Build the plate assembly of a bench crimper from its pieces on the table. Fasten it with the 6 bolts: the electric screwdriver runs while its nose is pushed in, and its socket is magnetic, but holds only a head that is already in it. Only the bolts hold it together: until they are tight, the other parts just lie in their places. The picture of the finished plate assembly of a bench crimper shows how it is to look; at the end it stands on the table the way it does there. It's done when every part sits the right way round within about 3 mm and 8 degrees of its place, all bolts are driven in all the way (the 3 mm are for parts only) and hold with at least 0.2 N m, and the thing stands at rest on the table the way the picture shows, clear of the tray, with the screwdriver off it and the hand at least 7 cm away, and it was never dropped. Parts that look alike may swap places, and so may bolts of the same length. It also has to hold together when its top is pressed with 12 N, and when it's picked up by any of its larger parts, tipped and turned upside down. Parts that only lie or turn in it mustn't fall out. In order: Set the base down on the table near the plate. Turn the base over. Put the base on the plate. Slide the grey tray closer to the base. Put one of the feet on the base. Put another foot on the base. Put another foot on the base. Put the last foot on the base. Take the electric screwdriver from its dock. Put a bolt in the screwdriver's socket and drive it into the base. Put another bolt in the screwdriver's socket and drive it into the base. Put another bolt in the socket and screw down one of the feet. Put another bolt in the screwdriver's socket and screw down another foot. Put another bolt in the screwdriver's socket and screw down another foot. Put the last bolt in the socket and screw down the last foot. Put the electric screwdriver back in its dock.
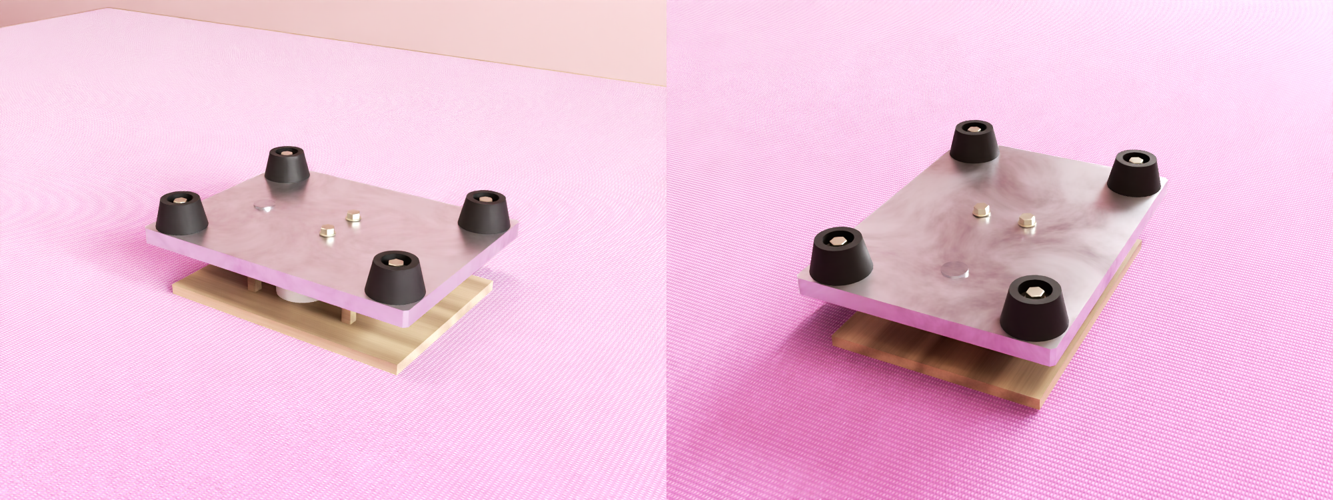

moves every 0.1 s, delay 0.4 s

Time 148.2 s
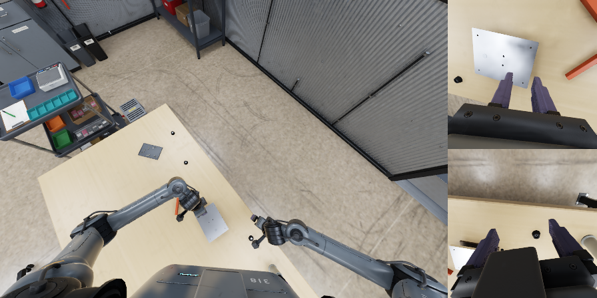C569 R551719232497600506581506442094e625621201 L471719247514597481448524582035e396638231

R548494497499489499500 L500491501502500501500e499495510
R547493495500488499500 L499491500502500501500
R546493494500488500500 L499492501502500502500e500496511
R546493494500488500500 L500492500
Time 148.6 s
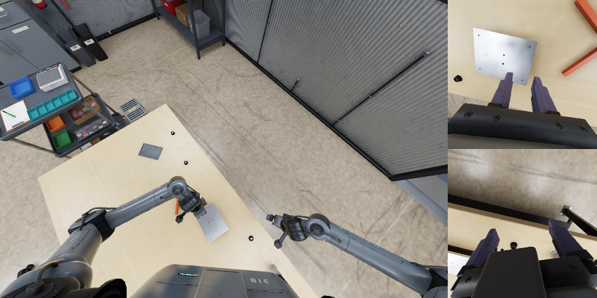C569 R572716234499600502590502457094e634607203 L471715247512598483447521582035e394636235

R547492495500488500500 L500491501502500501500e500496511
R547491493500488500500 L499491500502500502500
R547490493500488500500 L500491501502500502500e502495513
R547491492500488500500 L501491500502500501500e501492515
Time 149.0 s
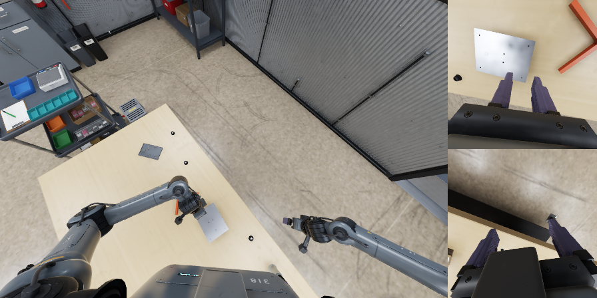C569 R592713232499600501597501474094e641591201 L471712247510599487447517583035e394634239

R546492491500487500500 L499492501502500501500e501492516
R546493491500487500500 L499492500502500502500e503491519
R547493492500488499500 L500491500e504489521
R547492492500488499500 L500491500502501501500e504488521
